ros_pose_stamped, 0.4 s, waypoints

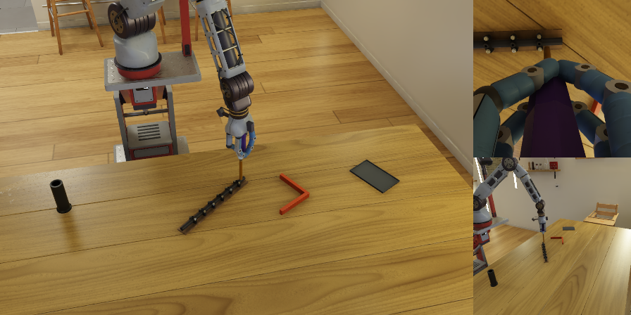R 658 289 158, -1 7 -100, -61 79 6, 0, tips 21 0 143, 18 9 146, -18 4 143, -18 -5 145. Base. Camera 1806 4 1125, -74 17 -64, 22 98 1
pose: {position: {x: 0.6585, y: 0.2886, z: 0.1577}, orientation: {x: -0.322, y: 0.946, z: 0.036, w: 0.008}}
gripper: {position: 0.0000}
thumb: {thumb_x: 0.0213, thumb_y: -0.0002, thumb_z: 0.1427}
index: {index_x: 0.0184, index_y: 0.0088, index_z: 0.1458}
middle: {middle_x: -0.0184, middle_y: 0.0043, middle_z: 0.1432}
ring: {ring_x: -0.0184, ring_y: -0.0055, ring_z: 0.1451}
base: {forward: 0.0000, left: 0.0000, turn_left: 0.000}

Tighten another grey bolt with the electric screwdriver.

pose: {position: {x: 0.6587, y: 0.2886, z: 0.1584}, orientation: {x: -0.322, y: 0.946, z: 0.036, w: 0.008}}
thumb: {thumb_x: 0.0171, thumb_y: 0.0182, thumb_z: 0.1299}
index: {index_x: 0.0184, index_y: -0.0274, index_z: 0.1217}
middle: {middle_x: -0.0184, middle_y: -0.0240, middle_z: 0.1236}
ring: {ring_x: -0.0184, ring_y: 0.0278, ring_z: 0.1219}
